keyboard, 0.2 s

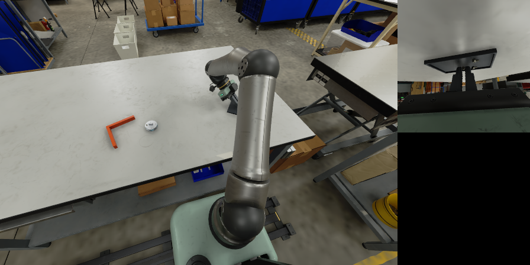R 209 529 581, 63 68 -38, 52 -1 85, 6. Base. Camera 549, 0 80 60, 100 0 0

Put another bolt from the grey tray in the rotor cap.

> r9 x6
